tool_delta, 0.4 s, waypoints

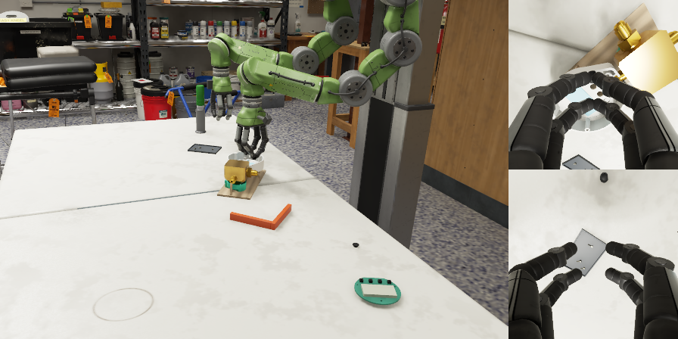R -111 455 1706, 0 100 0, 36 0 -93, 32, tips 18 -26 146, 18 22 145, -18 23 145, -18 -23 145. L 5 491 1400, 1 100 -2, -82 0 -57, 0, tips 18 6 146, 18 -10 147, -18 -5 146, -18 6 146. Base. Camera 1355, 1 37 93, 100 -3 0

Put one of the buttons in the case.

R500500500500500500507t500498500i500505501m500505501r500495501 L462492514500499492499t500490495i500516493m500515493r500486493
